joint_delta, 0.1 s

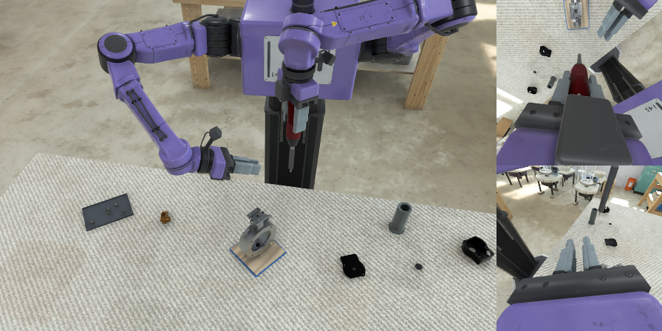R joints 105 61 51 111 8 -62 72, 402 -99 243, -25 90 -34, 90 35 27, 18. L joints 136 17 71 95 -15 -103 43, 419 -1 422, 0 0 -100, -84 -54 0, 35. Torso joints 785. Camera 1136 -5 1008, -69 -10 -72, -12 99 -3

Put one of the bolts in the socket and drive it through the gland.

R524575485482367430377492 L480391438374503550617490
